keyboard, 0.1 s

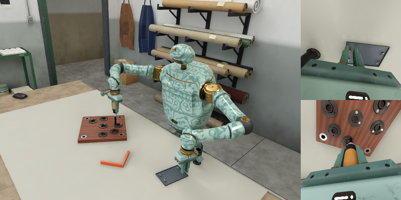R -213 717 1384, -1 100 -1, -66 0 75, 31. L 213 829 930, 0 100 0, -91 0 -42, 15. Base. Camera 863, 2 42 91, 100 -4 0

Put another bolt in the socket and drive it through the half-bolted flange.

R> x31
